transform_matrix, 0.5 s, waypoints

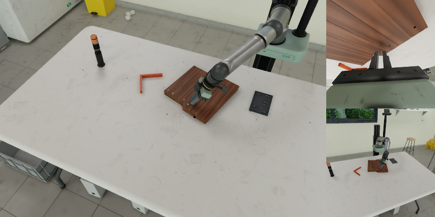R 776 -267 822, 22 -45 -87, 89 45 0, 12. Base. Camera 1635 2 1849, -56 -29 -77, -42 91 -3
matrix: -0.388 0.894 0.223 0.776 0.774 0.447 -0.449 -0.267 -0.501 -0.001 -0.865 0.822; gripper: 0.012
base: 0.000 0.000 0.000

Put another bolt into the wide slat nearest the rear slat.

matrix: -0.247 0.969 -0.001 0.700 0.969 0.247 0.002 -0.153 0.002 -0.001 -1.000 0.845
